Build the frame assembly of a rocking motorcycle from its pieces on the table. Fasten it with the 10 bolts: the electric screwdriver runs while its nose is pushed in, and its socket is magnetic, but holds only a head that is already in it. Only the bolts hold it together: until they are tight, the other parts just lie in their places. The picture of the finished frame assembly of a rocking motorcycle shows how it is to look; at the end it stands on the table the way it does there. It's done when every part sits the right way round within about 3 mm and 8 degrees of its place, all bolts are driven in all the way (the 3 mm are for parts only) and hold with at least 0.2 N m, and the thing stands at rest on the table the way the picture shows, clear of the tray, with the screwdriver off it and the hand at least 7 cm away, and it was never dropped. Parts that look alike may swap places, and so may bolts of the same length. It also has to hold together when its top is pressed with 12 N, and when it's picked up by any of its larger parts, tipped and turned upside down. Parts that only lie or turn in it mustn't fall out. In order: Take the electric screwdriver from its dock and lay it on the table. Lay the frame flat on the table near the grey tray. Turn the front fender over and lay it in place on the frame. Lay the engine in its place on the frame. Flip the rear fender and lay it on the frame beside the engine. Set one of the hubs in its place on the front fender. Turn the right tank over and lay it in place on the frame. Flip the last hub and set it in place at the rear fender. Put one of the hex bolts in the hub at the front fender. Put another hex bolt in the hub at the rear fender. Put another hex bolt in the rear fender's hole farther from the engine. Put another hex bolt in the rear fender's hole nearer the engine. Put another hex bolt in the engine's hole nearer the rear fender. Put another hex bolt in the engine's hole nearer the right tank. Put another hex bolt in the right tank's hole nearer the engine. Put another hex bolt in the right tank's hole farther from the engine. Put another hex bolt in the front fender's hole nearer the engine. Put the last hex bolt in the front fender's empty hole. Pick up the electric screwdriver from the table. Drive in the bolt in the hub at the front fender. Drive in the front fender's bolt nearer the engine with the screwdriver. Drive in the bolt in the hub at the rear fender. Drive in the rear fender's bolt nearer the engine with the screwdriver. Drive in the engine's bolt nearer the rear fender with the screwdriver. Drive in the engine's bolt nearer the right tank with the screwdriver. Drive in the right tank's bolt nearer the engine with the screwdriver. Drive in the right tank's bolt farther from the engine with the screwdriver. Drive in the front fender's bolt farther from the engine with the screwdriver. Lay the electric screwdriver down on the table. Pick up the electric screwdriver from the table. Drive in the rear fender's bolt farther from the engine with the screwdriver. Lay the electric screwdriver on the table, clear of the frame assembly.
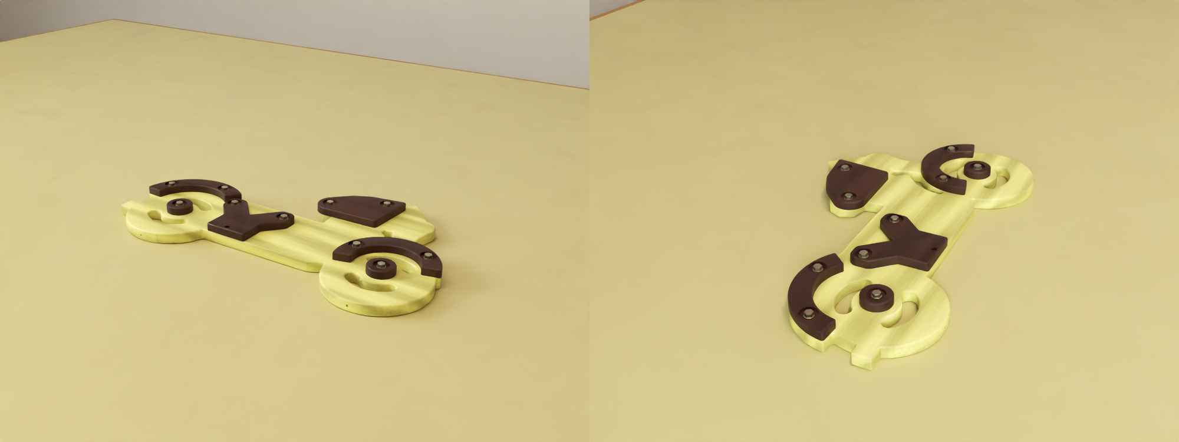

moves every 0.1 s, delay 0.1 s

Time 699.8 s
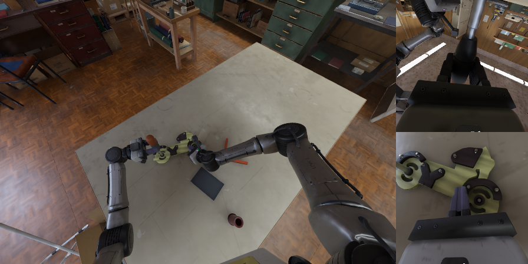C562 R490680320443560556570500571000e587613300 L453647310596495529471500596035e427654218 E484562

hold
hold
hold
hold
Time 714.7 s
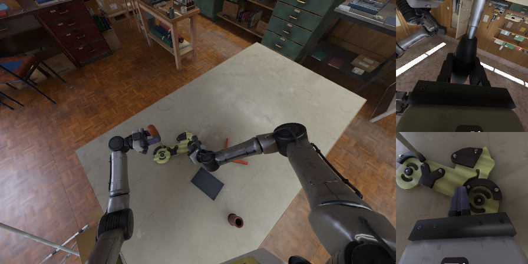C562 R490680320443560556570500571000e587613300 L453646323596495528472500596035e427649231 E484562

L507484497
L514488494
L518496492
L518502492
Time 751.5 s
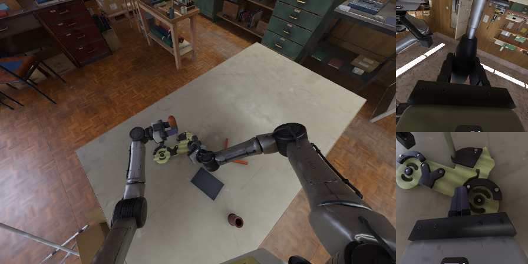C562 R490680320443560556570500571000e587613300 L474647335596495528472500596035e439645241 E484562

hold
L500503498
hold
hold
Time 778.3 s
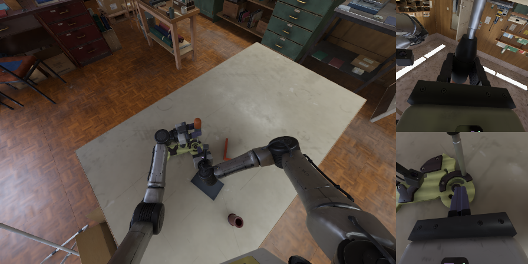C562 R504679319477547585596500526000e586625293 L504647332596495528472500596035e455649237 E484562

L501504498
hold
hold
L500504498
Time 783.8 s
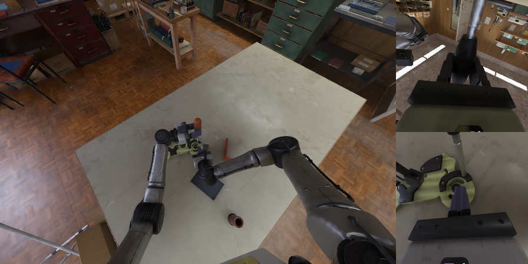C562 R504679318477547585596500526000e586625293 L504647332596496528472500596035e455649238 E484562

L500486499
L500487499
R502510497 L497493497501500501500
R501508498 L492500493502500505500
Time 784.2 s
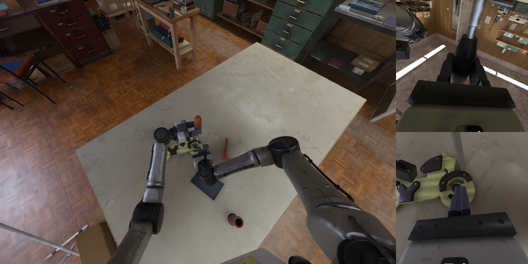C562 R504679318477547585596500526000e586625293 L504642332596496528472499596035e455649238 E484562

R501506498 L483507487504501511500
R501503499 L473511479506502518500
R500497500 L464514474508503523500
R499489500 L460516471509504526500
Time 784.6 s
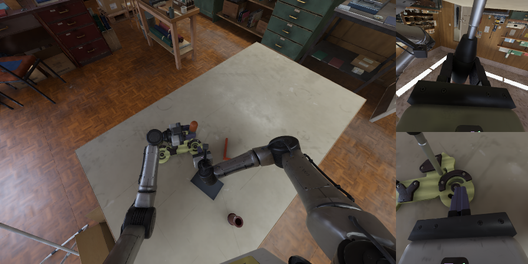C562 R504679318477549584596499526000e586624293 L493646324595517527476484596035e442651232 E484562

R503481502497500499500 L458517469509506527500
R510477503494500498500 L457517469508509527500
R518478504490500497500 L457517469507511527500
R526482504485500496500 L457517469507512527500
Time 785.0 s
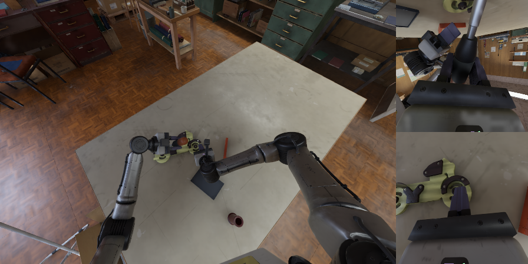C562 R507671319478554581596499527000e589620295 L477652312586547521494468595035e428651226 E484562

R531485504482500495500 L457516469506513527500
R532486504481501495500 L455515469505513527500
R532487503480501495500e529468502 L454514470505513526500
R532486502480500495500 L454513470504514526500
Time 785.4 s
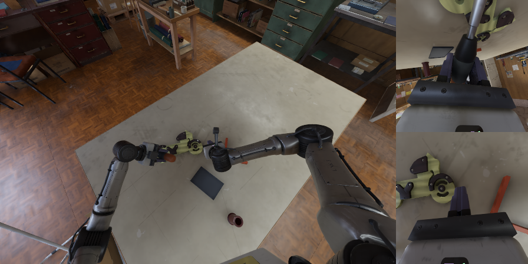C562 R519665320483575564597499526000e602609297 L458659299564576513525463590035e410647219 E484562

R532485501481500495500 L455513469503515526500
R532485501481500495500 L454512469502516526500
R531485502481500495500 L454512468499517525500
R532485503480500495500 L455512469497517524500
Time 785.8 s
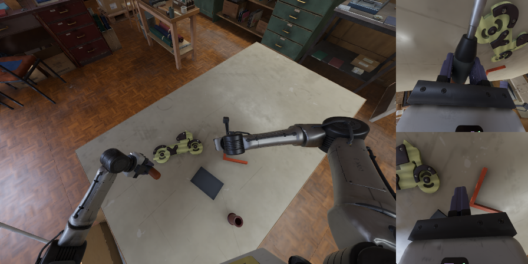C562 R535658320489592537596500527000e616593296 L436665284530595505560478577035e391637209 E484562

R533485503481500495500 L460514473497515521500
R532485502481500495500 L469519479497512516500
R528486501483500496500 L480523487497508510500
R523487502485500496500 L490524494499504505500
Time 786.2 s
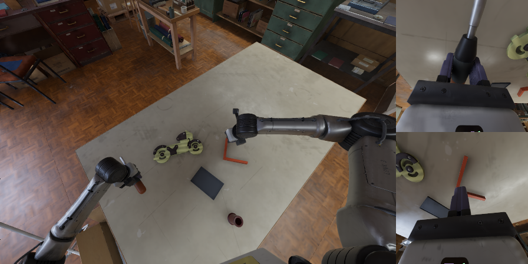C562 R547652321495599514596501527000e623586293 L424672275507600498575496566035e385632204 E484562

R518491502489500497500 L497522498500501502500
R511494501493500498500 L499518500
R506497500 L500511501
R502499501499500499500
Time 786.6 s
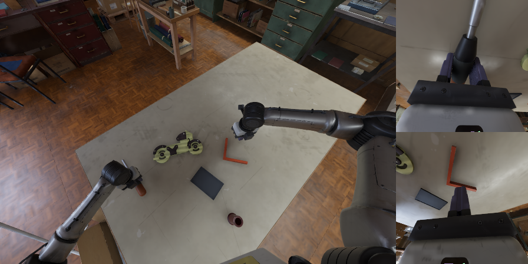C562 R553648321499600500596501527000e626582291 L422681275504600497576499565035e386634202 E484562

hold
L500499500
hold
hold
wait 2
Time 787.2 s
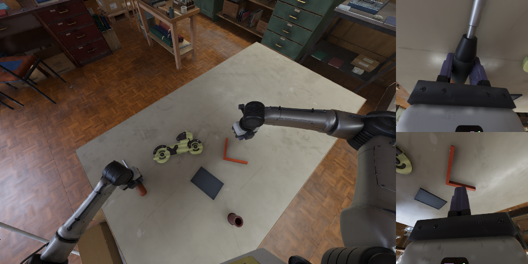C562 R554648321499600499596501527000e626582291 L422682275504600497576498565035e386634202 E484562

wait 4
L499500500
L499502500
L499504500
L500504500
R500500500 L500504500
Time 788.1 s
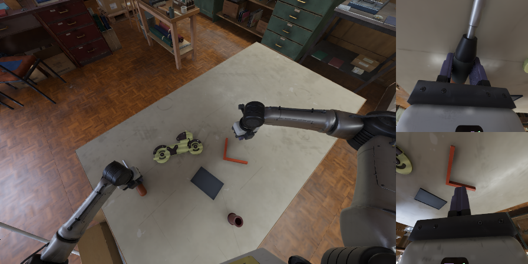C562 R554648321499600499596501527000e626582291 L422683275504600497576498565035e386634202 E484562

L500503500
hold
L500501500
hold
hold
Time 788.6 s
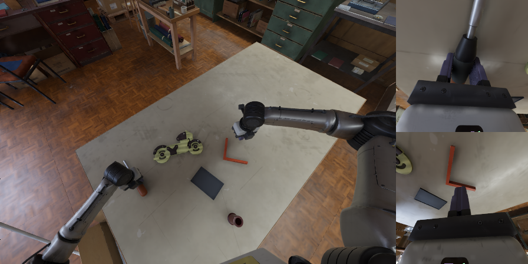C562 R554648321499600499596501527000e626582291 L422684274504600498576498565035e387634201 E484562

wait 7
R500500500500500500514 L500501500499500500515
R496501499500501500507 L500502500
R490502498500502500514
R479503497500505500500
R467505496500507500514e474506518
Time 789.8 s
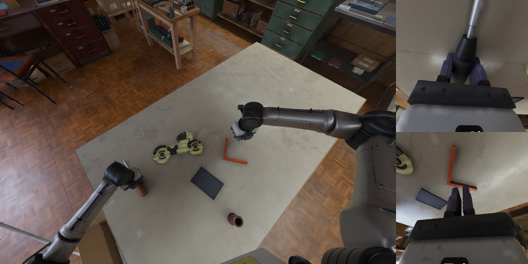C562 R552648320499600499597501525012e625583292 L422684274504600497576499565035e387634202 E484562

R457507494500509500500 L500498500
R451508494500510500516 L499493500
R450508493500511500500 L499487500
R450508494500511501514 L499481500
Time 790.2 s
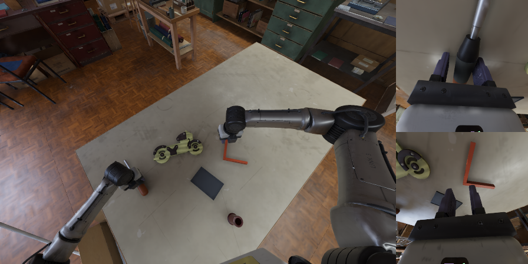C562 R532652318499600499599501511039e606589303 L422683274504600497576499565050e386634202 E484562

R450508493500511501500e455511517 L497474501
R451509493500511500510 L493468501
R450508494500511500500 L484468503
R450507494500511500507 L474475505
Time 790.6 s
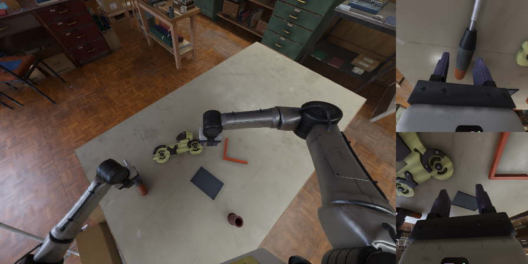C562 R514654315499600499600501496057e592591308 L421672275504600497576499565050e383631203 E484562

R450507494500510500500 L467482506
R451507495500510500504 L466485506
R450507495500511501500 L465485507
R450507495501511501500 L465486507
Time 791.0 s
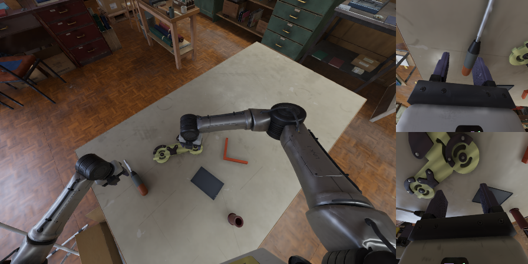C562 R492657312499600499598500480068e571597310 L408663277504600497576499565050e378624202 E484562

R450507494501511500500 L465486507
R450508494500511500500 L466486507
R451509494500510501500e452505488 L466485507
R453509494500510501504 L467485507
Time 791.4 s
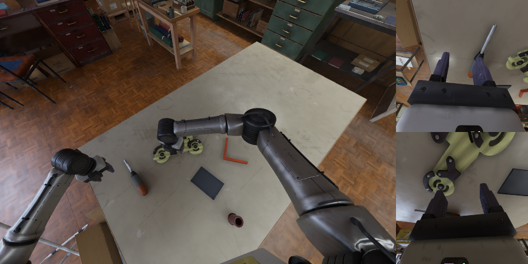C562 R471660310499600499593501464068e550601307 L393657280505600497576499565050e374618202 E484562

R453508493501511500500 L467485507
R453508493501511500500 L466485507
R454508493500510500500 L468486506
R457508494500510500497 L473489505
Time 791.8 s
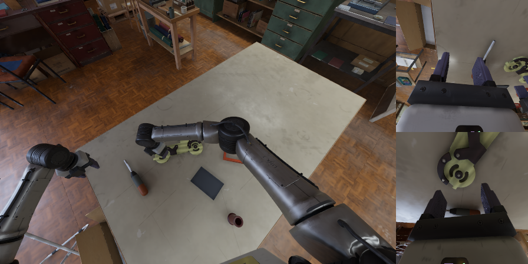C562 R450665307499600500587501450072e529603300 L379651283505600497576499565050e371613203 E484562

R466506495501508501500 L481492503
R477505496501505501500 L488495502
R489503499 L495498501
R496501500
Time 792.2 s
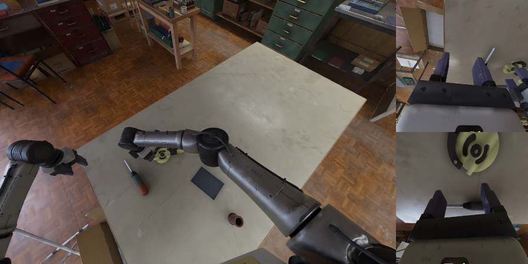C562 R435667304499600500580501440069e512604290 L370647285505600497576499565050e370610205 E484562

R500500501500500500500
hold
hold
R500500500
hold
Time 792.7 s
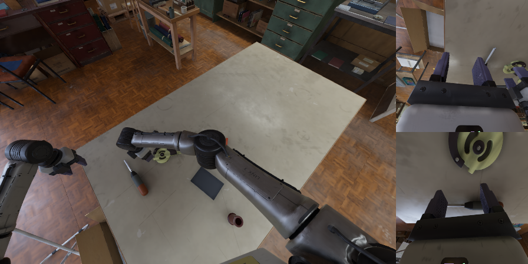C562 R434668304499600500580501440069e511604289 L369647285504600497576499565050e370610205 E484562

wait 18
R505499502 L502500500
R511498504 L504501500500500500505
R523497510e525498519 L511505498
R534495515 L519508497501500500503
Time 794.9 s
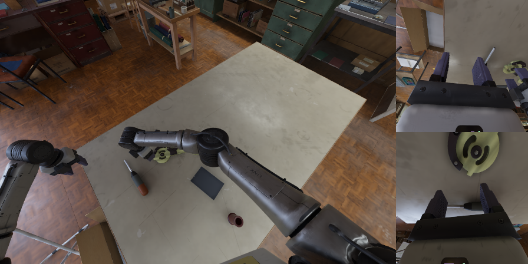C562 R439667306498600500580501440069e517603293 L371648284504600497576499565050e370611204 E484562

R543493519 L526511496
R545491520 L530512495
R545491521 L532514494
R546490521 L533513494500500501500
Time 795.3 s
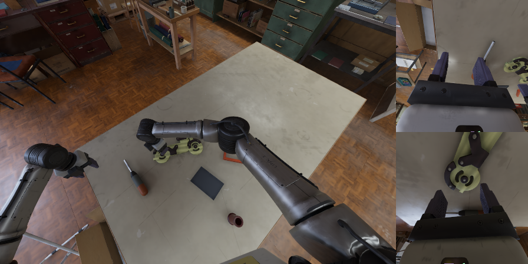C562 R455664313498600500580501440069e531603301 L382652283504600498576498565053e371613203 E484562

R547491520 L534513493
R547492520e545492513 L536512493500500500503
R546492520 L535512493
R546491520 L534512493501500500500
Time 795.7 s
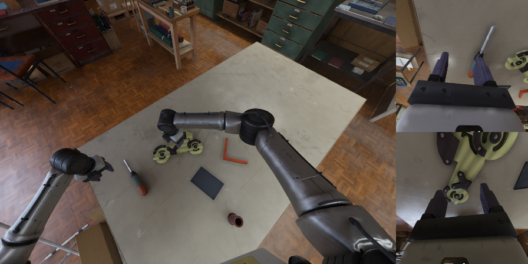C562 R475660322498600500580501440069e551601308 L397657280503600498576499565053e374619202 E484562

R546491519 L533513493
R546491519 L533513493
R546491520 L533514494500501500500
R547490521e540488500 L530513496
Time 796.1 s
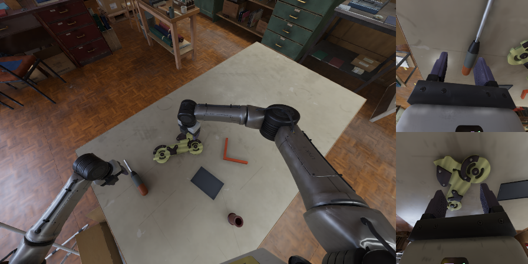C562 R494656330498600500580501440069e569598310 L411663277503600499576499565056e378624202 E484562

R547490521 L525514496e509510503
R547491520 L519516496
R547492520 L511519497500500501500
R547491521 L504520499
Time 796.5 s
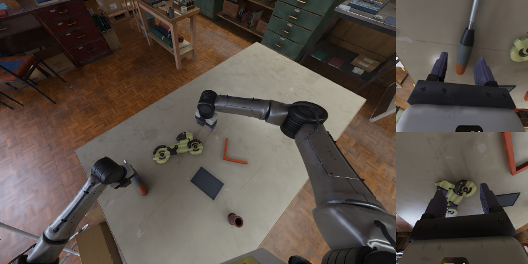C562 R517652340498600500580501440069e590592308 L421671275502600499577499564056e383630203 E484562

R545491521 L501516501
R542491519 L500511501
R531493514 L500505500
R519496509
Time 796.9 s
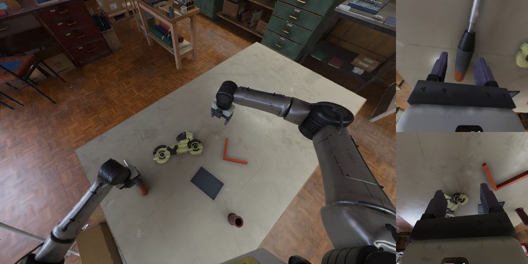C562 R533648347498600500580501440069e599590305 L421676275502600499577499564056e384632203 E484562

R509499504 L499500500
hold
R500500500
hold
hold
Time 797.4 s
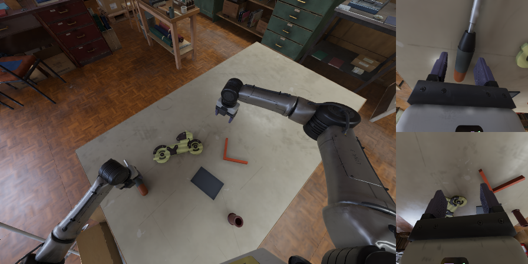C562 R537647349498600500580501440069e603589304 L421676275502600499577499564056e385632203 E484562

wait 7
L500501500
L501505500
L501510500
L501514501
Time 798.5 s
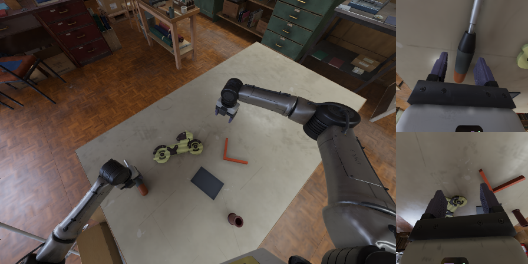C562 R537647349499600500580501440069e603589304 L421678275502600499577499564056e385633202 E484562

L501516501
L502515501
L501512501
L500507500
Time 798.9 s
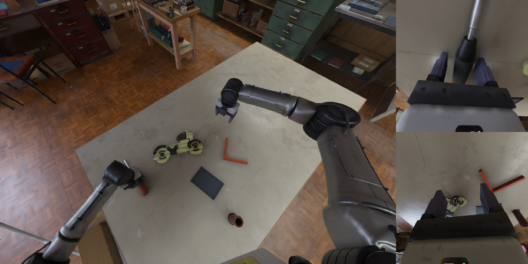C562 R537647349499600500580501440069e603589304 L422684276502600499577499564056e387635202 E484562

L500502500
hold
L500500500500500499460
L500500500500500499460
L500500500500500500460
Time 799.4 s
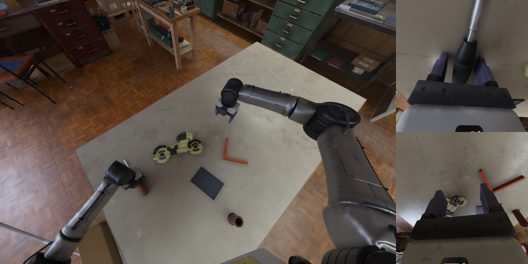C562 R537647349499600500580501440069e603589304 L422685276502600499577499564056e387635202 E484562

L500500500500500500460
L500500500500500500460
L499500500500500500465
hold
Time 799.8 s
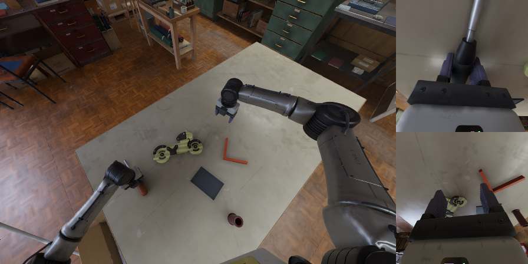C562 R537647349499600500580501440069e603589304 L422684276503600499577499564035e387635202 E484562

hold
hold
L500500500
hold
hold
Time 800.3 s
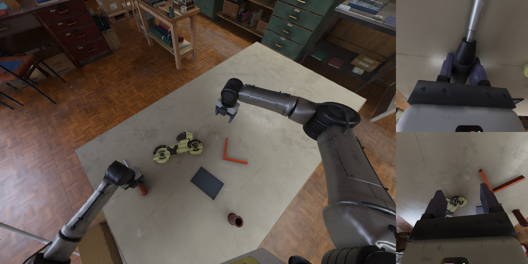C562 R537647349499600500580501440069e603589304 L422684276503600499577499564035e387635202 E484562

hold
hold
hold
hold
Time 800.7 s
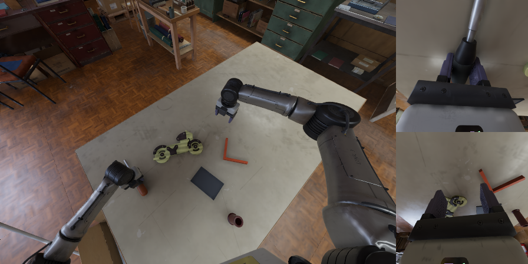C562 R537647349499600500580501440069e603589304 L422684276503600499577499564035e387635202 E484562

hold
hold
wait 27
R500500500500500500496
R497502499500500501500 L500495500
